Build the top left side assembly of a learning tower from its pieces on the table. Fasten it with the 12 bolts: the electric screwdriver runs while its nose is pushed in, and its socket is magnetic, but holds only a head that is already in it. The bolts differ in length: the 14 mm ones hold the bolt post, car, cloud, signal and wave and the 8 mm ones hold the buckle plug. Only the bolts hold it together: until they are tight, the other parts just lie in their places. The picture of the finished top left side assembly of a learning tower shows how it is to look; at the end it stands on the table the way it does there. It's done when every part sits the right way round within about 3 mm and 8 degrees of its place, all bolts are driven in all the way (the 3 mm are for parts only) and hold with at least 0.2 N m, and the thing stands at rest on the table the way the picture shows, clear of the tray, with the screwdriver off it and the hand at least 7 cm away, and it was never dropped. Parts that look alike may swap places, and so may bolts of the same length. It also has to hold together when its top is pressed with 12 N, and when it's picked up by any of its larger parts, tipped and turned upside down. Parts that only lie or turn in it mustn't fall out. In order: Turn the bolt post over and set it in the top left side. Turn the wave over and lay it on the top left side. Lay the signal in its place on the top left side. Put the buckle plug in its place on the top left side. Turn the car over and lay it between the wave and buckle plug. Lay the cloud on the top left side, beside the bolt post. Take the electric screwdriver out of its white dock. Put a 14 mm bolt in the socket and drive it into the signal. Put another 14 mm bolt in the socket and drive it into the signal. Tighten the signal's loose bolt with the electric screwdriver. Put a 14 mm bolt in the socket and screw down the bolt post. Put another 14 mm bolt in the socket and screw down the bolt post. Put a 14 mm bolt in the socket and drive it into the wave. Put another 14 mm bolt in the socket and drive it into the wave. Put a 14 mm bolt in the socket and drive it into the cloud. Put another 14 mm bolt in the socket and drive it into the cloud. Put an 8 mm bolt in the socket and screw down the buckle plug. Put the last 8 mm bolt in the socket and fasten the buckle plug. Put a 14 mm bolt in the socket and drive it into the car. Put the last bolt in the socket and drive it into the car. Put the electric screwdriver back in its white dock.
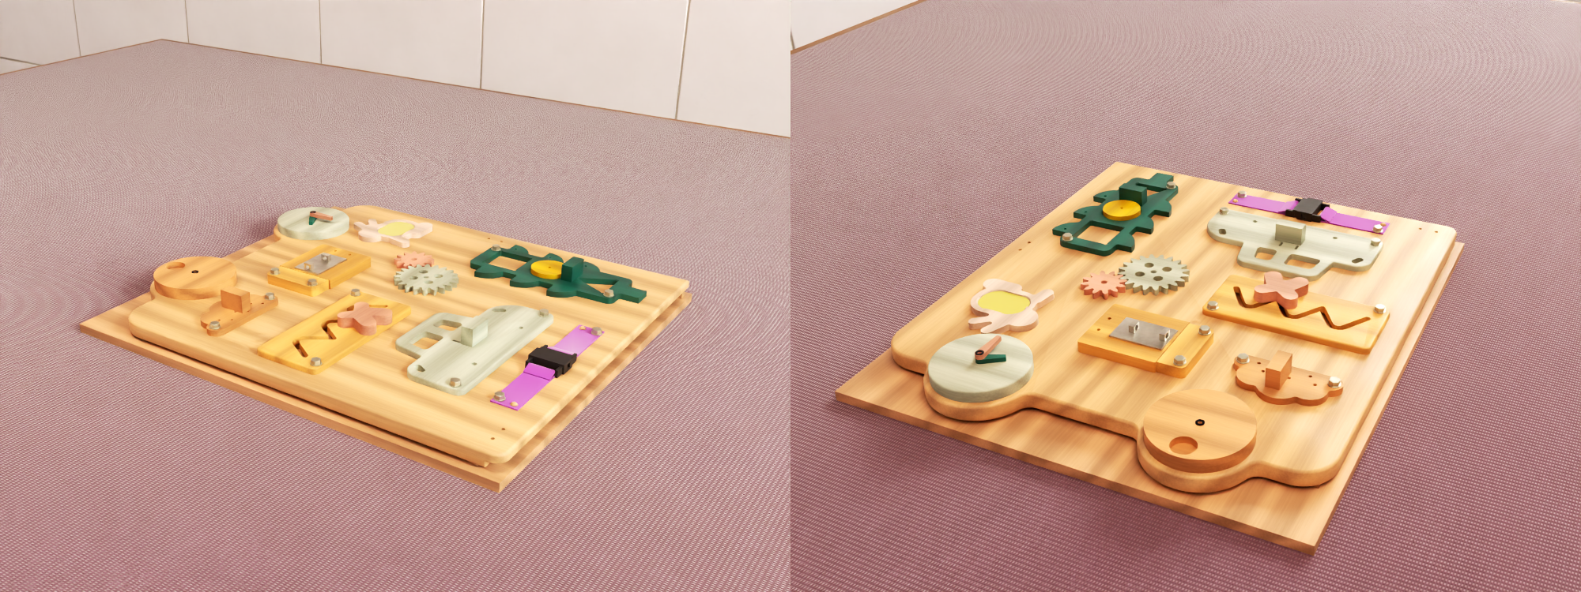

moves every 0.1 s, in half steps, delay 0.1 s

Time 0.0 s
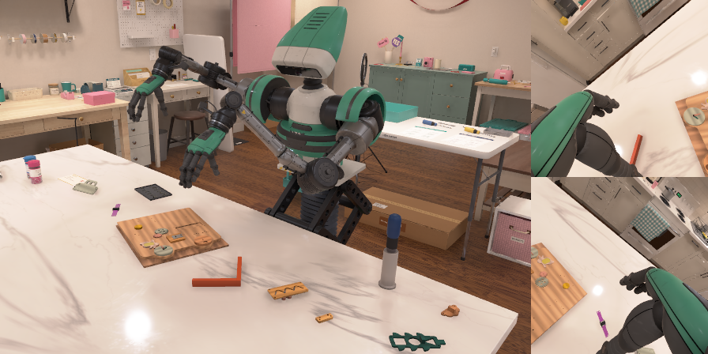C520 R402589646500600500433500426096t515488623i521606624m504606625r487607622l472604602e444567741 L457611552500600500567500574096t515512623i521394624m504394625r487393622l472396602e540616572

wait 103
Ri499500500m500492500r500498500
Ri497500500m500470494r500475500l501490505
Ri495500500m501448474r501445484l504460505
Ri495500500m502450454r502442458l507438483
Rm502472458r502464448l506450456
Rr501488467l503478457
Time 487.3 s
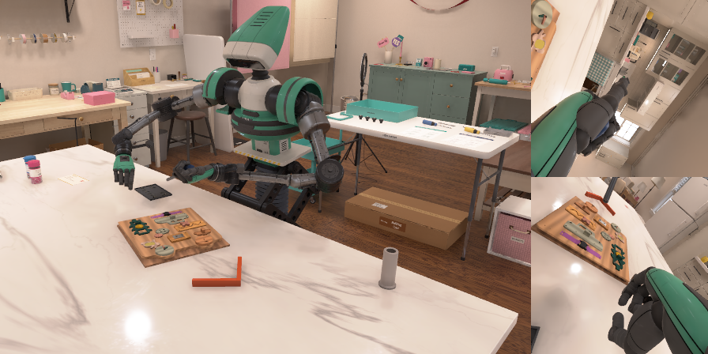C520 R375664659503598479539479410003t517534606i518560608m506543574r490540566l478539559e387608769 L431612602433427487545446571000t566405579i522461575m505463575r489467570l472458573e555635627

R503522601513440505500
R503522601513442505500
R503520597513446503500
R503518583513452503500
R503514561510464502500
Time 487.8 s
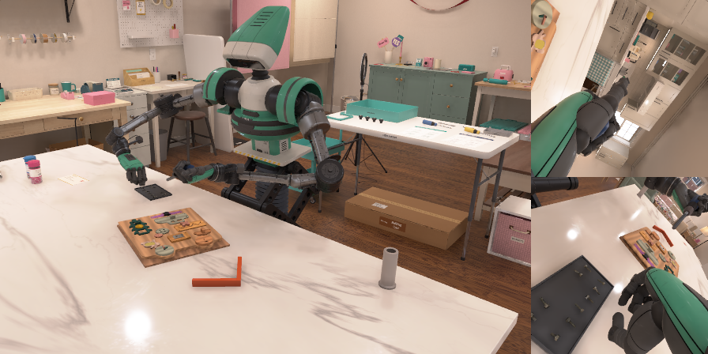C520 R375670686506599491580490440003t517534606i518560608m506543574r490540566l478539559e388606774 L431612602433427487545446571000t566405579i522461575m505463575r489468570l472458573e555635627

R503508538507478501500
R502504517504490500500
R500500504
hold
hold
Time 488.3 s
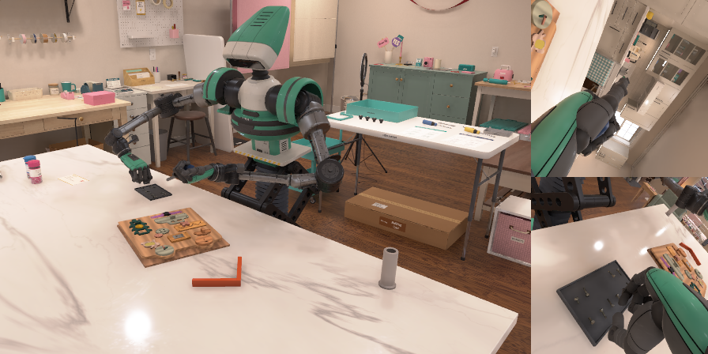C520 R375672696506600497589494456003t517534606i518560608m506543574r490540566l478539559e388606775 L431612602433427487545446571000t566405579i522461575m505463575r489468570l472458573e555635627

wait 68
R501500502
R502506504500498500500
R502512504
R504520504501496502500e498498496
R505524506501496502500
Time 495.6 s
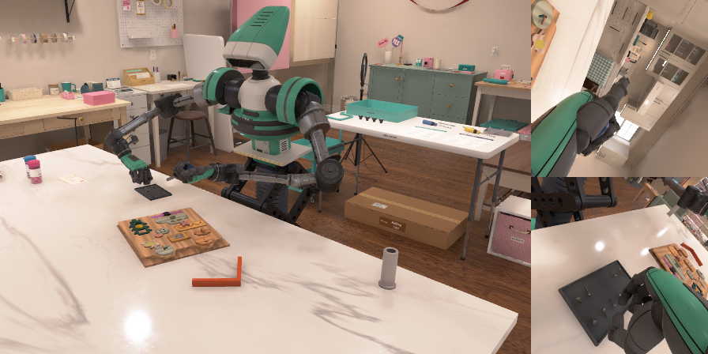C520 R375674696506600497590494456003t517534606i518560608m506543574r490540566l478539559e388606774 L431612602433427487545446571000t566405579i522461575m505463575r489468570l472458573e555635627

R503520505
R503518505500498500500
R501514502
R502512499
R500508500
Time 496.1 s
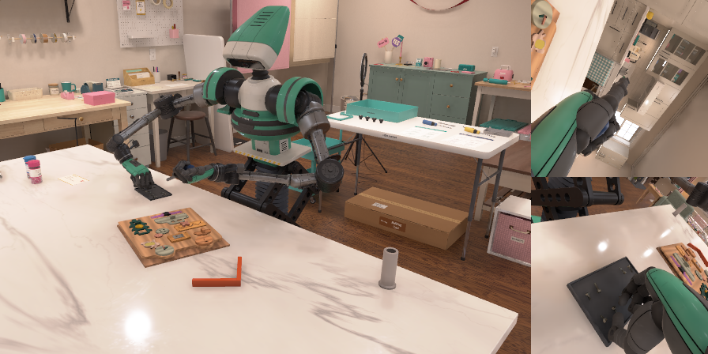C520 R376679697505600498591495459003t517534606i518560608m506543574r490540566l478539559e388607774 L431612602433427487545446571000t566405579i522461575m505463575r489468570l472458573e555635627

hold
R500500500
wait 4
R501502502
R501504502
R500506500
